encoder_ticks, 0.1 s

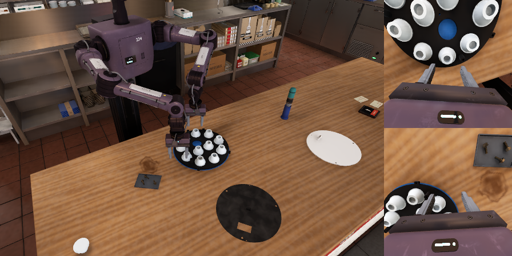R joints 86 15 -107 59 -72 2 0, 597 -127 75, 5 -5 -100, -70 -71 0, 67. L joints 89 27 -109 91 -70 -2 -71, 484 107 78, 1 0 -100, -71 -71 0, 63. Torso joints 730. Base. Camera 1216 -661 928, -54 55 -64, 71 70 0
3028,2222,829,2721,1230,2068,2048,67,3060,2352,811,3084,1247,2027,1244,63,730,0,0,2048

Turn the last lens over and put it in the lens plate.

3040,2303,806,2786,1257,2026,2026,67,3059,2352,811,3084,1248,2026,1244,63,731,0,0,2048
